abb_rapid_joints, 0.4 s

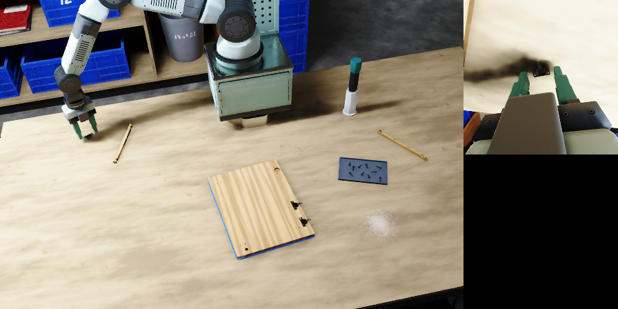R joints 100 65 15 84 -24 34 -97, -1 -579 32, 0 0 -100, 39 -92 0, 46. Camera 1352 -247 1173, -70 9 -71, 18 98 -6
MoveAbsJ [99.6,64.6,14.6,84.0,-23.6,34.1,-96.5], vmax, fine, tool0;
g_MoveTo 45.6;

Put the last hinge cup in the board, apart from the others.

MoveAbsJ [99.7,65.6,14.6,83.2,-23.9,34.0,-97.1], vmax, fine, tool0;
